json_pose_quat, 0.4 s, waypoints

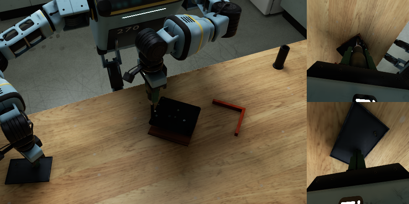R 475 -517 15, -1 -1 -100, -87 -49 1, 2. L 495 -88 228, 0 0 -100, -100 -8 0, 35. Camera 1156 -321 1022, -61 22 -77, 35 94 -1
{"right": {"position": [0.475, -0.517, 0.015], "rotation": [0.004, 0.863, -0.505, -0.001], "gripper": 0.002}, "left": {"position": [0.495, -0.088, 0.228], "rotation": [0.000, 0.736, -0.677, -0.003], "gripper": 0.035}}

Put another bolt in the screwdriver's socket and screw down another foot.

{"right": {"gripper": 0.000}, "left": {"position": [0.495, -0.088, 0.224], "gripper": 0.000}}
